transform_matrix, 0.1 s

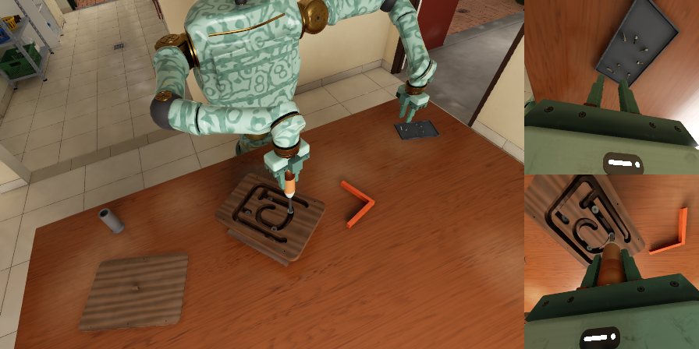R 545 -75 226, 0 -1 -100, -21 98 -1, 34. L 337 531 68, 1 0 -100, 100 2 1, 27. Base. Camera 1014 -264 840, -64 16 -75, 36 92 -11
right matrix: -0.978 -0.210 -0.002 0.545 -0.210 0.978 -0.006 -0.075 0.003 -0.005 -1.000 0.226; gripper: 0.034
left matrix: -0.020 1.000 0.007 0.337 1.000 0.020 -0.002 0.531 -0.002 0.007 -1.000 0.068; gripper: 0.027
base: 0.000 0.000 0.000

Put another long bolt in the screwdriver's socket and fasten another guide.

right matrix: -0.979 -0.203 -0.003 0.546 -0.203 0.979 -0.001 -0.075 0.003 0.000 -1.000 0.222; gripper: 0.024
left matrix: 0.273 0.962 0.006 0.336 0.962 -0.273 -0.004 0.531 -0.002 0.007 -1.000 0.066
